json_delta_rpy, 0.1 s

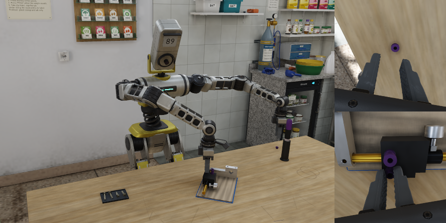R 498 24 67, 0 0 -100, 85 -52 0, 12. L 342 627 83, 0 0 -100, 85 -52 0, 30. Base. Camera 1633 -760 779, -85 43 -30, 45 90 1

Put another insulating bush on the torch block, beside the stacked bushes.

{"right": {"position": {"x": 0.1, "y": -0.4, "z": -0.5}, "grip": 0.00}}
